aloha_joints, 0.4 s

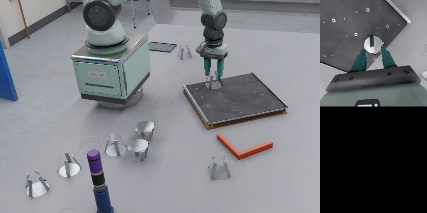R joints -12 46 15 121 -37 18 -21, 363 141 86, 0 0 -100, -98 18 0, 43. Camera 714 -1230 812, -34 78 -52, 93 36 -7
[-0.218, 0.801, 0.265, 2.107, -0.646, 0.314, -0.364, 0.45]

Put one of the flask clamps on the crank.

[-0.220, 0.804, 0.262, 2.106, -0.648, 0.311, -0.363, 0.57]
